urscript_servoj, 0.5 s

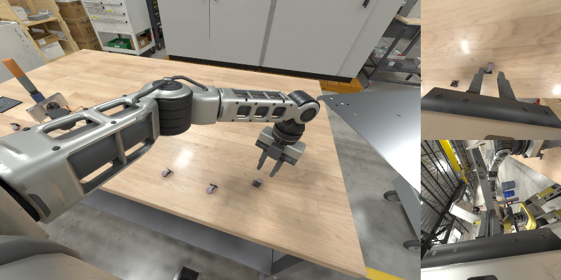R joints 87 68 -90 67 -1 110 -4, 399 -319 349, -32 95 0, 0 0 -100, 1. L joints 78 -5 -94 57 88 -91 -137, 449 -48 64, -17 11 -98, -34 -94 -5, 31. Torso joints 380. Base. Head 18 46. Camera 117 24 495, 66 21 -72, 30 -95 0
servoj([1.5121, 1.1909, -1.5704, 1.1753, -0.0245, 1.9112, -0.0620]) # right
rq_move(253) # right
servoj([1.3691, -0.0926, -1.6372, 0.9963, 1.5300, -1.5964, -2.3845]) # left
rq_move(184) # left
set_torso([0.380])
set_base([0.000, 0.000, 0.0000])
set_head([0.3070, 0.8034])

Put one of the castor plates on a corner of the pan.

servoj([1.5089, 1.1917, -1.5708, 1.1776, -0.0099, 1.9107, -0.0540]) # right
rq_move(255) # right
servoj([1.3465, -0.1065, -1.6592, 0.9690, 1.5202, -1.5692, -2.4120]) # left
set_base([0.000, 0.000, -0.0002])
set_head([0.3084, 0.8030])
